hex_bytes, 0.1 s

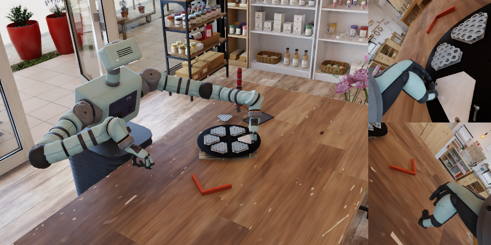R -219 860 1211, 0 100 0, 89 0 -45, 18, tips 14 18 91, 14 60 92, 5 36 62. L 262 970 1540, 0 100 3, 8 -3 100, 3, tips 14 -28 90, 15 -51 92, 6 -36 63. Base. Camera 1007, -3 48 88, 100 7 0

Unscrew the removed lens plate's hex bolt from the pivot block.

800800800800800800C64800800800800800800800800800800800800800800800FEB800800800804828803800800800800800800
